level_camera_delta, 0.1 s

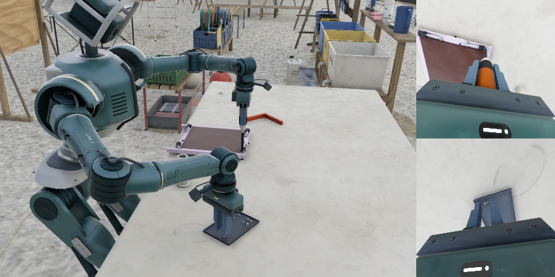R 44 696 952, 0 100 0, -69 0 73, 19. L 137 579 1466, 0 100 0, -17 0 -99, 30. Base. Camera 738, 0 41 91, 100 -1 0

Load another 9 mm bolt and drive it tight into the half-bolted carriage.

R500500500 L500501501500500500470 B500500500
